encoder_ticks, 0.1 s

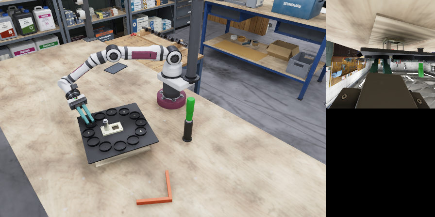R joints 28 76 48 16 118 12, 492 -35 105, 3 92 -40, -100 6 6, 12. Camera 798 796 810, -54 -58 -61, -74 67 1
2367,2914,2593,2227,3396,2185,12

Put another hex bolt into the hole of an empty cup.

2378,2873,2647,2236,3381,2192,20
